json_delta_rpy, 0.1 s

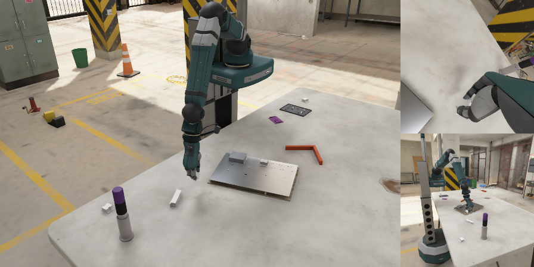R 277 -495 81, -17 31 -93, 40 -85 -35, 7, tips 15 32 124, 15 62 125, 7 45 64. Base. Camera 1051 -1194 815, -64 60 -48, 70 71 -4

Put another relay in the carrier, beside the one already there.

{"arm": {"position": {"x": 8.9, "y": 11.4, "z": 0.1}, "rotation": {"roll": 2.3, "pitch": 1.7, "yaw": 5.9}, "grip": 0.00}}
